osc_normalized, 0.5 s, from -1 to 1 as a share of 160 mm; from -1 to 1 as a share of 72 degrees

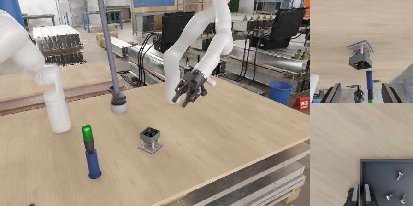R 405 -668 30, 0 0 -100, -84 -54 0, 7. L 425 152 188, 1 -70 -71, 100 1 0, 60. Camera 1184 -330 605, -82 39 -43, 45 89 -3

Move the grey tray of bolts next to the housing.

[0.004, 0.004, -0.021, 0.000, 0.000, 0.000, 0.99, 0.000, 0.000, 0.000, 0.000, 0.000, 0.000, -0.41]
